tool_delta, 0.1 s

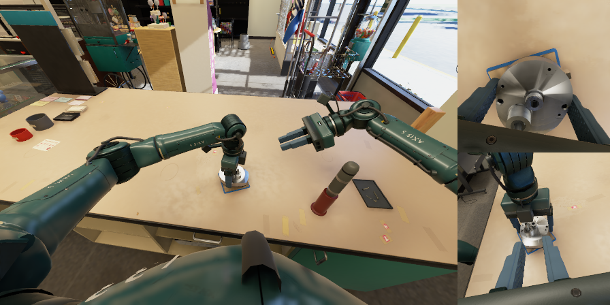R 171 325 383, -87 50 4, 4 0 100, 24. L 12 474 381, 0 100 0, 24 0 97, 88. Base. Camera 505, 0 69 72, 100 0 0

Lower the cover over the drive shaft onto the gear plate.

R500500500 L500499500500500500490 B500500500
